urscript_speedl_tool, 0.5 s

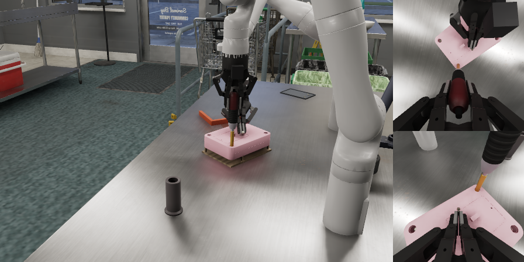R 153 488 1180, 7 70 -71, -99 -1 -11, 1. L 113 364 1093, 1 100 2, 100 -1 7, 29. Camera 579, 0 39 92, 100 0 0

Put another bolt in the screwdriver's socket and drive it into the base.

speedl(in_tool([0.000, 0.000, 0.000, 0.00, 0.00, 0.00]), a=5) # right
rq_move(255) # right
speedl(in_tool([0.000, 0.000, 0.000, 0.00, 0.00, 0.00]), a=5) # left
rq_move(255) # left
